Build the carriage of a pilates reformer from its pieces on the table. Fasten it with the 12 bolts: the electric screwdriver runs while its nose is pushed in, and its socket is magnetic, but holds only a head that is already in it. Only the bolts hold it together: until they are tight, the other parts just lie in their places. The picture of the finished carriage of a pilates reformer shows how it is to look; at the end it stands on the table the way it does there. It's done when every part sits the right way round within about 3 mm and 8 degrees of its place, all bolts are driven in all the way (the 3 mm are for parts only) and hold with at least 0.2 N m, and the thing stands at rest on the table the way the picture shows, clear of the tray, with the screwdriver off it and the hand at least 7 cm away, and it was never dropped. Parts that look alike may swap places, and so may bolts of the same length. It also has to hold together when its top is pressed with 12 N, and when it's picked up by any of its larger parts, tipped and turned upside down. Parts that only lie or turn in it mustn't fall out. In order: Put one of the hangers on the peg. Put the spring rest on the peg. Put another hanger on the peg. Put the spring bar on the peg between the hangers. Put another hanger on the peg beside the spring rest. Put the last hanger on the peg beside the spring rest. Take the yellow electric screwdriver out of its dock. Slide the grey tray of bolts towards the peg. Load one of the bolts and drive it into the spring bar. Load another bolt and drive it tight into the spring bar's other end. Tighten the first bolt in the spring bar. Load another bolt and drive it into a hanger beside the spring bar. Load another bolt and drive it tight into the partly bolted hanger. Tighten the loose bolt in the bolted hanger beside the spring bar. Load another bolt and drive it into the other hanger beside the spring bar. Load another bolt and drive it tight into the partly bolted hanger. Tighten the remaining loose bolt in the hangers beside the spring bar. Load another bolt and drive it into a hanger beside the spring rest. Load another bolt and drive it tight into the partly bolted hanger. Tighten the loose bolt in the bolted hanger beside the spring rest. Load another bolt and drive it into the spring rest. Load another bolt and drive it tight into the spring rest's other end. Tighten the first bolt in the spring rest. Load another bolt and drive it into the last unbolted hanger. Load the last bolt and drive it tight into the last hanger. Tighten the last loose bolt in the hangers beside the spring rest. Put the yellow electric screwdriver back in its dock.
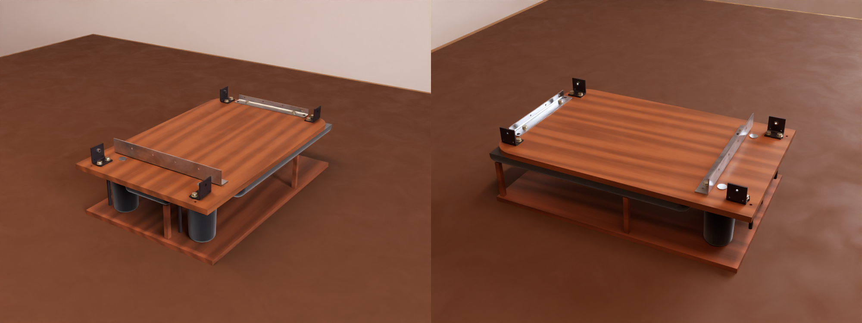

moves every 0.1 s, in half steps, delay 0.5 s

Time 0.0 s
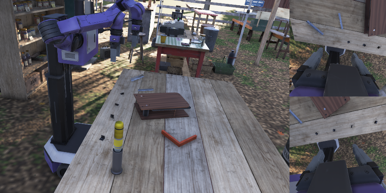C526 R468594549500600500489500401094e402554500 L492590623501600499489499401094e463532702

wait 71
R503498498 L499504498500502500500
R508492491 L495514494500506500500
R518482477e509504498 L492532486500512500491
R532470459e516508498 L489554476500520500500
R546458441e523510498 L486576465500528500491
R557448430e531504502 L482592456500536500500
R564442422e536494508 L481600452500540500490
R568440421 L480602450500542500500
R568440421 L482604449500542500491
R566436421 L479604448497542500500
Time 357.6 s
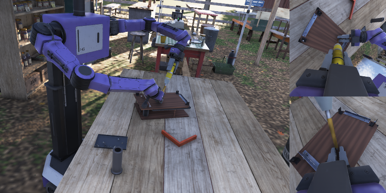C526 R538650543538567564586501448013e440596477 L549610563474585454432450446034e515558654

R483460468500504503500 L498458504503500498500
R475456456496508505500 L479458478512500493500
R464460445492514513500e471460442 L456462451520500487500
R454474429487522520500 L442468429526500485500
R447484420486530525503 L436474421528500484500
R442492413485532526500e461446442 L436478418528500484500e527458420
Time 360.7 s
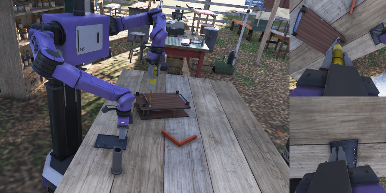C526 R488667468501600501504501400008e416572448 L521607528500600498425498433034e522539612

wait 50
R500502500
R500506500 L502500503
R500512500498498501500e502514503 L505500504
R501516502498496501500 L506500505
R501516502 L504500505
L498500501502500499500
L496500498
L496502498
L500504500
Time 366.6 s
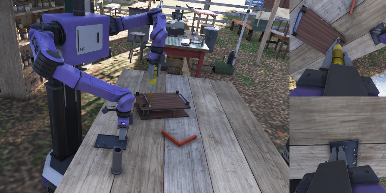C526 R488668468500600500505500400008e417573448 L522607529500600498425498433034e522540612

hold
hold
hold
hold
hold
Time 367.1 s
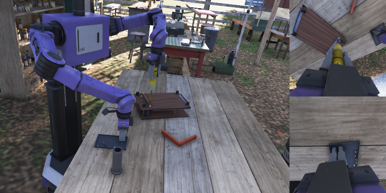C526 R489670468500600500506500400008e417575448 L522608528500600498425499433034e522540612

hold
hold
hold
hold
hold
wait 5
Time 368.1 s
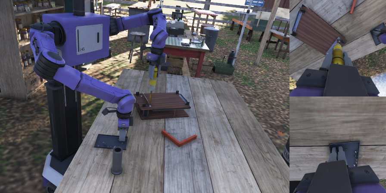C526 R489670468500600500506500400008e417575448 L522608529500600498425498433034e522540612

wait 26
R500502500
R498504501
R498506501
R498508501
R500508500
R500500500 L500498500500500500500
hold
hold
hold
hold
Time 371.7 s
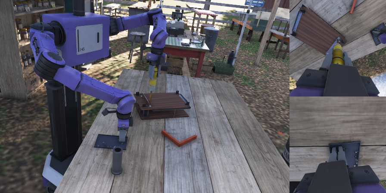C526 R488671468500600500506500400008e417575448 L522608529500600498425498433034e522540612

hold
hold
hold
L500500500
L500504503
L500506503
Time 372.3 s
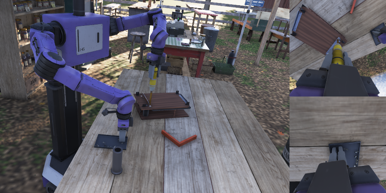C526 R488671468500600500506500400008e417575448 L522608529499600498425498433034e522540612

L500510503
L501512502
hold
hold
hold
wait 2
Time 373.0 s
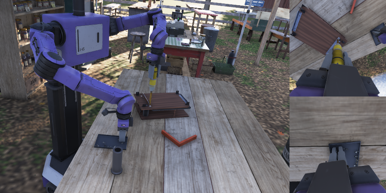C526 R488671468500600500506500400008e417575448 L522609529500600497425498433034e522540612

R500500500500500500497
hold
hold
R500500500500500500497
hold
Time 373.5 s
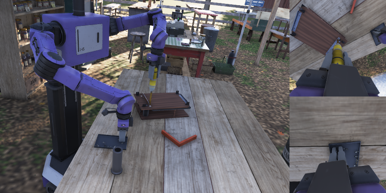C526 R488671468500600500506500400008e417575448 L522609529500600497425498433034e522540612

hold
R502500499500500500505
hold
hold
hold
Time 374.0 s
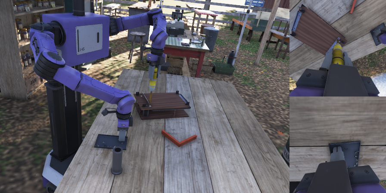C526 R488671468500600500506500400002e417575448 L522609529500600497425498433034e522540612

hold
hold
hold
hold
hold
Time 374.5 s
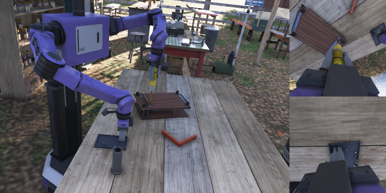C526 R488671468500600500506500400002e417575448 L522609529500600497425498433034e522540612

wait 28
R500498500500500500490
R500490500
R500480500 L498508501
R506466505504504502500 L500510503
R512458516506508505500
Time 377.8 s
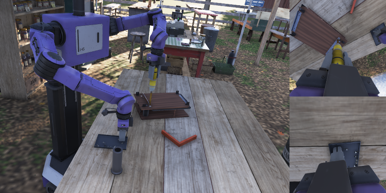C526 R488671468500600500506500400002e417575448 L522609529500600497425498433034e522540612

R523464530512518509500
R535478544517526512500e538502521
R541488552521534514500
R542492556522536516500 L501508502
R540490553521538514500
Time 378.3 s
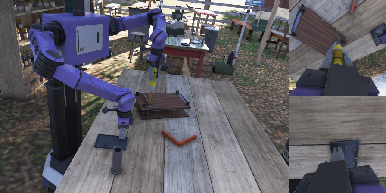C526 R489667468500600501505501400001e417573448 L522610529500600497425498433034e522540612

R538490551521538514500
R539490548521538514500e536516531
R538488547519538516500
R538488544519538516500
R538486541518538517500
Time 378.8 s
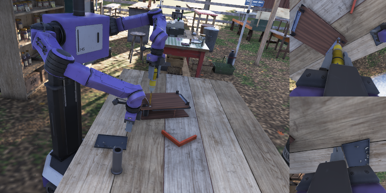C526 R496662478492598515482513403001e425573452 L522610529500600497425498433034e522541612

R538486541518538517500
R536486541516538515500
R534486539518540514500
R535484536518540514500e516518525
R534482539519540516500
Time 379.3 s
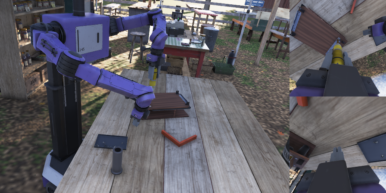C526 R504659489487594533453524415001e434575460 L522610529500600497426498433034e522541612

R534482539518538517500
R534482542518538517500
R534482542516538515500
R535482544518540514500
R536482545519540516500
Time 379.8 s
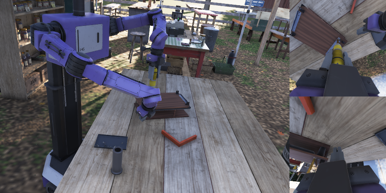C526 R512656498489586549427526437001e440578467 L522610529500600497425498433034e522541612

R538480547519538516500
R539478548519538516500
R540476553519538516500
R539474556521538514500e503512510
R540474560524536515500
